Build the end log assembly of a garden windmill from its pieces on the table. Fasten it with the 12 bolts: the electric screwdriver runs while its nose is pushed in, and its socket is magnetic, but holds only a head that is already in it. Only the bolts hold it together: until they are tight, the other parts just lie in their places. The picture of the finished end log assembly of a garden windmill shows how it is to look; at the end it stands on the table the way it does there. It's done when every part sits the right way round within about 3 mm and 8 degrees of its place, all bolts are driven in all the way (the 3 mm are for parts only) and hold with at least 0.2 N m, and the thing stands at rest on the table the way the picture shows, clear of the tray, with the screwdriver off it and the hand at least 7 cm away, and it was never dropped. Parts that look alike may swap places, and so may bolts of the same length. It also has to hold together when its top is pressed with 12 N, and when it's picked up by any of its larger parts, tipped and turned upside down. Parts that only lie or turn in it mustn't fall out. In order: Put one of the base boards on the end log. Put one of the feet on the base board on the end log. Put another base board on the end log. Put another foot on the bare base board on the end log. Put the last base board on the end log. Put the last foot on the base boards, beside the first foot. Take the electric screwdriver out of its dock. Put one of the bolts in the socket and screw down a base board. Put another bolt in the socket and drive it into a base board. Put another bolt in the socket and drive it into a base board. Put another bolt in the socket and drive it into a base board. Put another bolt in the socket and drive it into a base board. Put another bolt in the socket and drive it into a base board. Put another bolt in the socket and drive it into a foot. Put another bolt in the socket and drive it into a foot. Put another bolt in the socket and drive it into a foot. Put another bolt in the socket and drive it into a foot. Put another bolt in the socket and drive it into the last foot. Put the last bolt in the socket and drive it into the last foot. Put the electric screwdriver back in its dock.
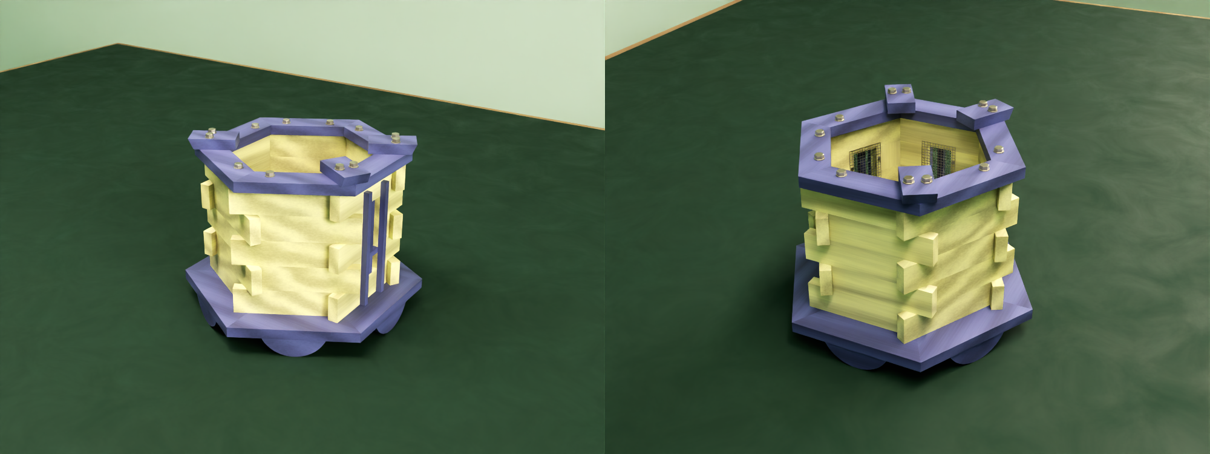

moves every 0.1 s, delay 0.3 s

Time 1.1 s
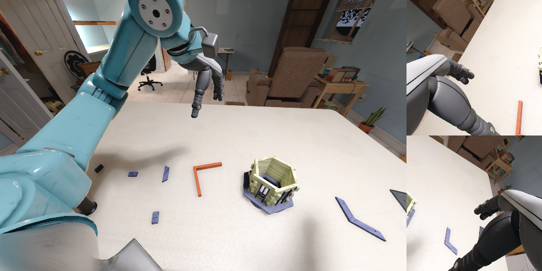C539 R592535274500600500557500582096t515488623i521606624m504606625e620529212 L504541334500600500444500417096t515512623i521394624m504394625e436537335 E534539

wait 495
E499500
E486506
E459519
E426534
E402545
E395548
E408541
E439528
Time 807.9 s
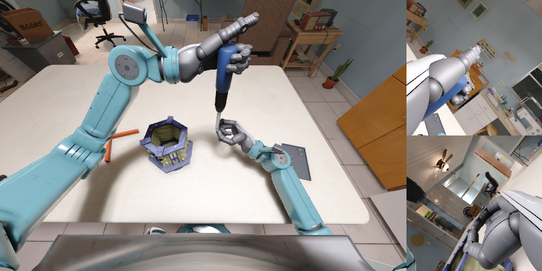C555 R510590318402481489489498599000t518541606i519553607m507545563e580610230 L523532308580500441441496420000t566406580i522455580m505460577e422580289 E500555

hold
R500498501
hold
hold
R500499499
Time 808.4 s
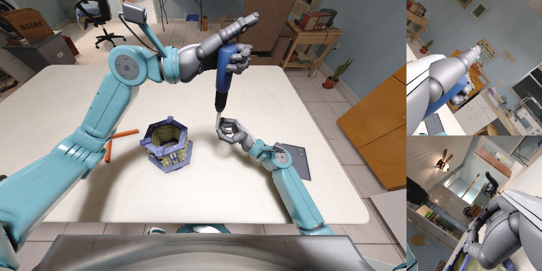C555 R510589318402481489489498599000t518541606i519553607m507545563e581610231 L523532308580500441441496420000t566406580i522455580m505460577e422580289 E500555

hold
R500499499
R501499499
R501499500
hold
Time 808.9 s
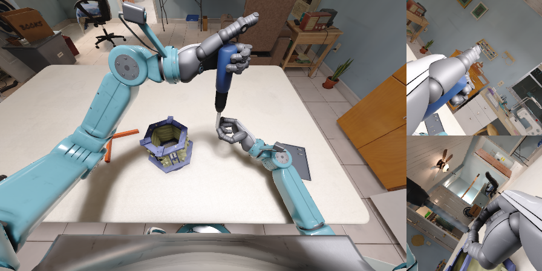C555 R510588318402481489489498599000t518541606i519554607m507545563e581610231 L523532307580500441441496420000t566406580i522455580m505460577e422580289 E500555

R499498500
hold
R500499500
R501502500
R501504500
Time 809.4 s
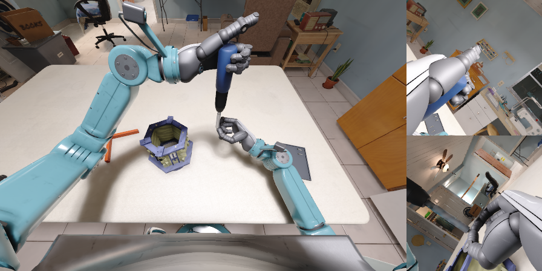C555 R510588318402481489489498599000t518541606i519554607m507545563e581610231 L523532308580500441441496420000t566406580i522455580m505460577e422580289 E500555

R500503500
hold
hold
hold
hold
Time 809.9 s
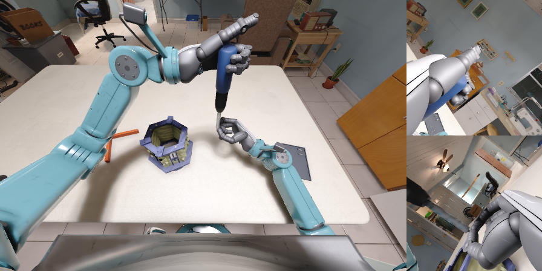C555 R511589318402481489489497599000t518541606i519554607m507545563e581610231 L523532308580499441441496420000t566406580i522455580m505460577e422580289 E500555

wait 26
R500501500
Rt500501499i501499499
Rt500499500i500501500
hold
Rt500498500i499502500
Rt500497500i499503500m500500501
Rt500497500m500499505
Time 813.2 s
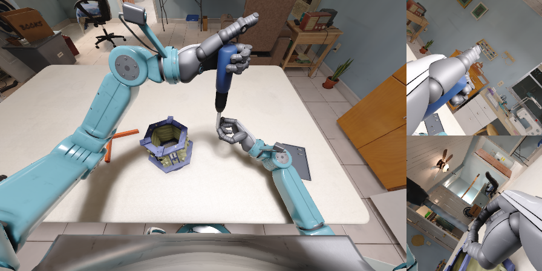C555 R511589318402481489489498599000t518540606i519554607m507545563e581610231 L523532308580499441441496420000t566406580i522455580m505460577e422580289 E500555

Ri500502500m500498507
Rm500498507
Rt499496500i499503500m500500505
Rm499500505
Rm500500502
Ri500501500m500500502
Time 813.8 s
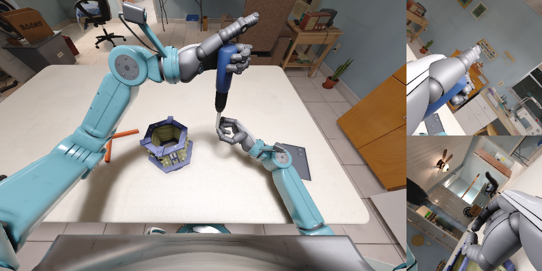C555 R511589318402481489489498599000t518537606i519558607m507543570e581610231 L523532307580500441441496420000t566406580i522455580m505460577e422580289 E500555

R501501500m500500501 L500498500
R502502500 L500496500
R505504500m500500501 L496495499500501501500
R509506499500500498500 L490495498500502501500
R517507499499501494500 L480498495501505501500
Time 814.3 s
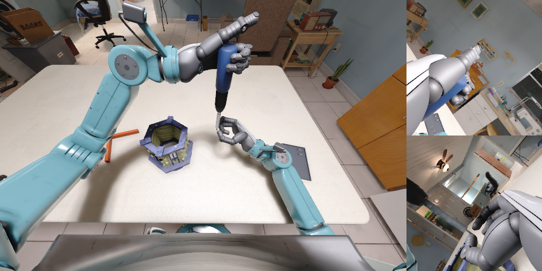C555 R511589318402481489489498599003t517533606i518560608m506543573e581610231 L523531308580500441441496420000t566406580i522455580m505460577e422580289 E500555

R527505499499503489500 L470501493501507501500
R538502499498505483500 L460505491500509500500
R546499498497505477500 L454509490500510500500
R551496497497506474500 L455511490500510500500
R553494497497507473500 L460512492500510501500
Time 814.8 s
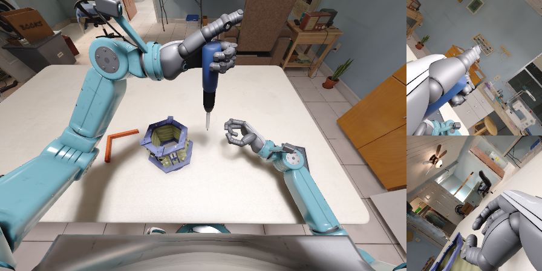C555 R523593318400497493493501600003t517533606i518561608m507543574e593606228 L510531305575500433434496425000t566406580i522455580m505460577e415581285 E500555

R553495497497507473500 L470511494500508501500
R552497499496506473500 L481510496501505500500
R550503499496506473500e529462495 L490508498501503500500
R549510498497506472500 L496507499
R547518498497507472500
